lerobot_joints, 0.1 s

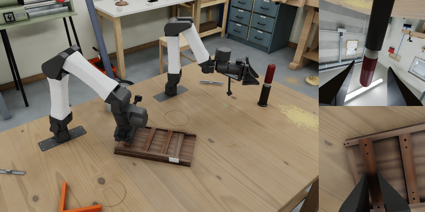R joints 34 12 113 57 72 84, 253 -56 50, -20 23 -95, 77 64 0, 21. L joints -41 -3 153 -58 89 0, 382 572 134, 77 64 -3, -64 77 0, 66. Camera 1027 -464 782, -67 47 -58, 59 81 -2
{"right_j1.pos": 34.3, "right_j2.pos": 11.8, "right_j3.pos": 113.0, "right_j4.pos": 57.2, "right_j5.pos": 72.4, "right_j6.pos": 84.1, "right_grip.pos": 28, "left_j1.pos": -40.6, "left_j2.pos": -3.3, "left_j3.pos": 153.5, "left_j4.pos": -58.2, "left_j5.pos": 89.0, "left_j6.pos": 0.2, "left_grip.pos": 88}

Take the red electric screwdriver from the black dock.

{"right_j1.pos": 34.0, "right_j2.pos": 12.1, "right_j3.pos": 113.6, "right_j4.pos": 56.2, "right_j5.pos": 72.6, "right_j6.pos": 83.3, "right_grip.pos": 24, "left_j1.pos": -40.6, "left_j2.pos": -3.3, "left_j3.pos": 153.5, "left_j4.pos": -58.2, "left_j5.pos": 89.0, "left_j6.pos": 0.2, "left_grip.pos": 88}
